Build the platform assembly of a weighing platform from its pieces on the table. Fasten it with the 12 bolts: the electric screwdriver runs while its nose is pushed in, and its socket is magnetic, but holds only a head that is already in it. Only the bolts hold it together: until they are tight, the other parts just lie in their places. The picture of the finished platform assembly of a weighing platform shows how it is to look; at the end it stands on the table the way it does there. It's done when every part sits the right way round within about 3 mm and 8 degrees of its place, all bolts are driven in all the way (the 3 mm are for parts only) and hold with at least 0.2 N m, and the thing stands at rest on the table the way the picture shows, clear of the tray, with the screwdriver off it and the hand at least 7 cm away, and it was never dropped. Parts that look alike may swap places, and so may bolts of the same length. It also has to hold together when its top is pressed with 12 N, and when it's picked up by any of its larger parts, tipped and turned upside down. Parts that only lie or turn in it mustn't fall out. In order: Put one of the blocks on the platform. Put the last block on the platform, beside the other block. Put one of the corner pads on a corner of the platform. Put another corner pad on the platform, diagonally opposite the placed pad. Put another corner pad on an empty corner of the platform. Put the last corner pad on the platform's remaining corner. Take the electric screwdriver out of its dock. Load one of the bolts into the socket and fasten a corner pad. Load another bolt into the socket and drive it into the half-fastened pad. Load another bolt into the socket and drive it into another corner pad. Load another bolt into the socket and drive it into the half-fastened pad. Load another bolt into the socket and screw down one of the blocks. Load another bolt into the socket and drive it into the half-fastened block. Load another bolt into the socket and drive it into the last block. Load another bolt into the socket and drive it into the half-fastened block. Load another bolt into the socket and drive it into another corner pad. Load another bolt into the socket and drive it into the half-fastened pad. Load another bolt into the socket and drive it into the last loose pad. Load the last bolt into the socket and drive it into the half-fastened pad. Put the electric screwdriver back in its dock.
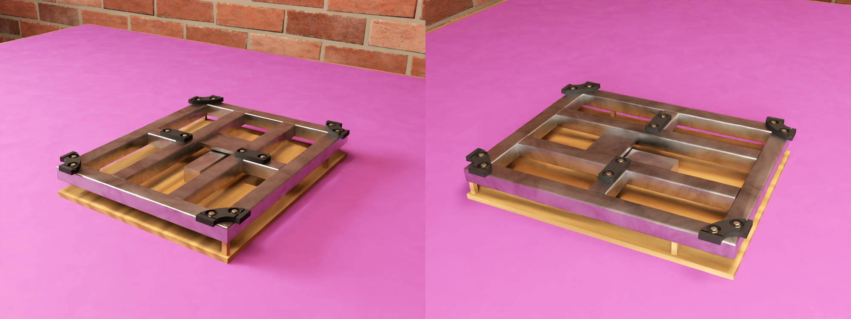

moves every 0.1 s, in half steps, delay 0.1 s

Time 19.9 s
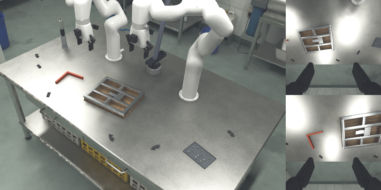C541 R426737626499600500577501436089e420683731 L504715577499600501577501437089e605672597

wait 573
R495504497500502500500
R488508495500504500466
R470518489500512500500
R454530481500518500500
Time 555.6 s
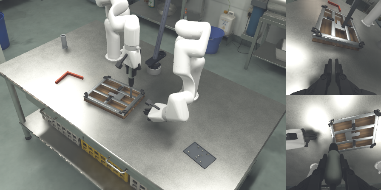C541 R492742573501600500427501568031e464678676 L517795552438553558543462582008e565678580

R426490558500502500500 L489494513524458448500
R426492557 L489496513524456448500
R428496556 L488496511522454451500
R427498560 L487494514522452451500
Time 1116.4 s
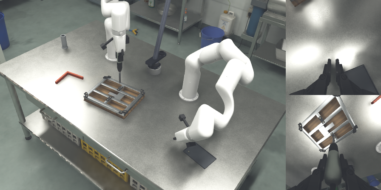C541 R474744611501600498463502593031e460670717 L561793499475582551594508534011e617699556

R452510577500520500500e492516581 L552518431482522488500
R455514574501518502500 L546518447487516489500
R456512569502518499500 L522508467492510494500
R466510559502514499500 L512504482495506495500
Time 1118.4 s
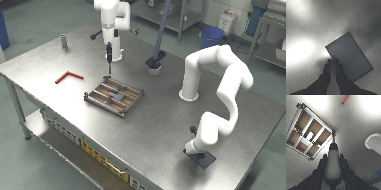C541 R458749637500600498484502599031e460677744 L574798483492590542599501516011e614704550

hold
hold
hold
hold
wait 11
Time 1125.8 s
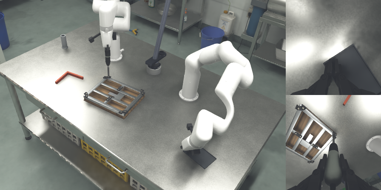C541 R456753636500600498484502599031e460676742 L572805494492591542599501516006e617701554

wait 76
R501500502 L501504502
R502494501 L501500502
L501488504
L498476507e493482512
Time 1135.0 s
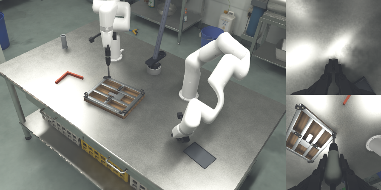C541 R456753636500600499484501599031e460676742 L562806514492590542599501516006e616692562

hold
L502504499500500500500
hold
hold
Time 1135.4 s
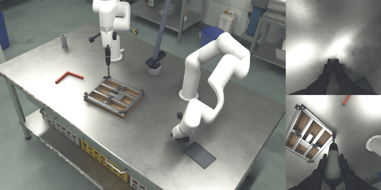C541 R456753636500600499484501599031e460676742 L562806514492590542599501516012e616692562

hold
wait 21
R499500502 L502502501
R499496502 L502498501
R498492501 L502492501500500500497
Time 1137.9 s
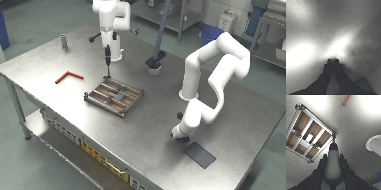C541 R456753636500600499484501599031e460676742 L562806514492591542599501516012e616692562

L500484500
R499496498 L498482499
R500502500 L499486498e491490506
R500504500
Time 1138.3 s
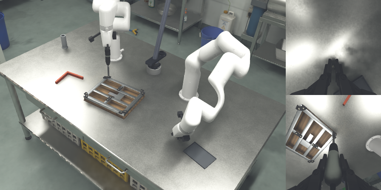C541 R456752636500600498484502599031e460676742 L562803514492591542599501516008e616691564

R500506500
R500504500 L501500502
R500504500
hold
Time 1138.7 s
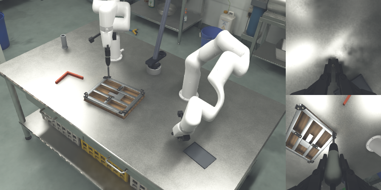C541 R456753636500600499484501599031e460676742 L562802514492591542599501516008e615690564

hold
hold
hold
L499498498
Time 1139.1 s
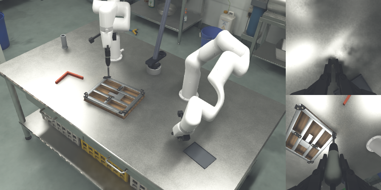C541 R456753636500600498484502599031e460676742 L562802514492591542599501516008e615690564

L498490492496498501500
L497476482490494503500e507490519
L501460471484492502500
L503446464478490504500e513478542
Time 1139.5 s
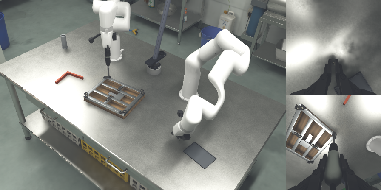C541 R456753636500600498484502599031e460676742 L562800512491592539598502518008e615689566

L502432458472486505500e514476552
L511424454469484502500e506470563
L508414452465484501500
L513414455464482497500
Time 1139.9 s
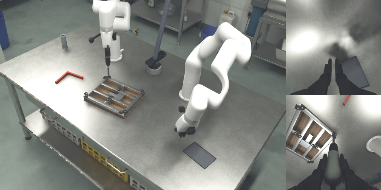C541 R456753636500600498484502599031e460676742 L563786503486597518596509527008e617683577

L515418461464482495500
L514428467464484491500e467470571
L515448478470484487500e450470561
L509470485476486486500e438474547
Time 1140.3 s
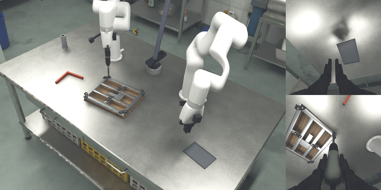C541 R456753636500600498484502599031e460676742 L566768495490599489592513536008e612675594

L510496489479486485500e430478533
L507522494485488483500e428484517
L506544500492490484500e430490500
L506560509497492488500e439496487
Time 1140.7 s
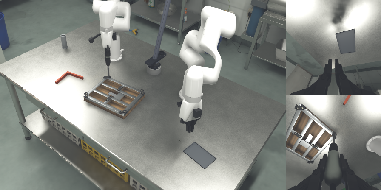C541 R456753636500600498484502599031e460676742 L568766492503596473590509544008e597670601

L506574515500492492500
L505580519505492495500
L504578524506492498500
L503574528506492500500
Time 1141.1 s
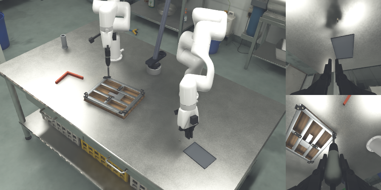C541 R456753636500600498484502599031e460676742 L569781495512596475587502549008e586670596

L501566527507494502500e487508466
L498554523507496504500
L495542522505496505500
L497532519505498503500
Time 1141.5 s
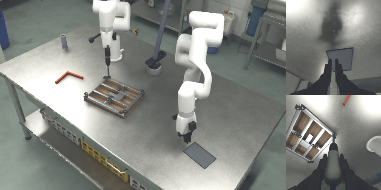C541 R456753636500600498484502599031e460676742 L569795500512597480584501554008e582671589

L499510504
L501506502
hold
hold
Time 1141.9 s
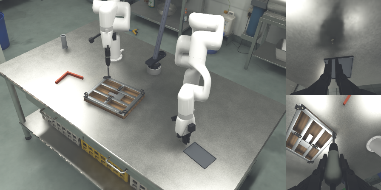C541 R456753636500600498484502599031e460676742 L569799503511598482584501554008e581672587

hold
L500498500
hold
hold
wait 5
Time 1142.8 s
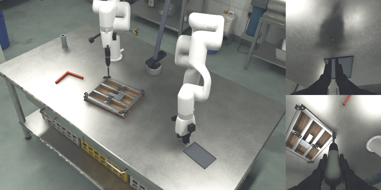C541 R456753636500600498484502599031e460676742 L569799503511598482584501554008e581672587

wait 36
L498500501
R500502500 L496504507501498502500
R500506500 L489508515501496502500
R500510500 L484514525500496500500
R500510500 L480516528500496500500
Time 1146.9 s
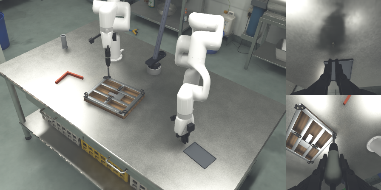C541 R456754636500600498484502599031e460676742 L567800505510598483583501556008e581672587

R500514500 L486520524500496500500
R500516500 L491518515
R501518502 L496516507500498500500
R499520502 L498512501
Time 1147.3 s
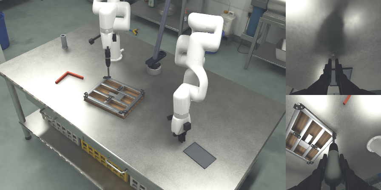C541 R456755635500600499484501599031e460675741 L564804510511598483582501558008e580672587

L500510500
L500508500
L499506498e506502492
hold
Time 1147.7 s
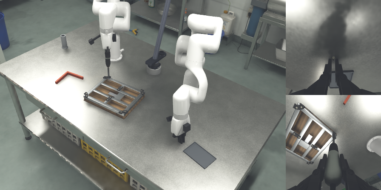C541 R456755635500600500484501599031e460675740 L564806510511598483581501558008e580673585

hold
hold
L500502500
hold
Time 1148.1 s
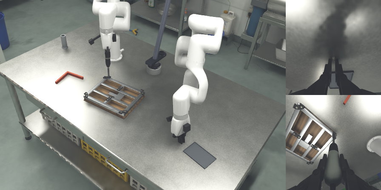C541 R456755635500600499484501599031e460675740 L564806510511598483581501558009e580673584

hold
hold
hold
hold
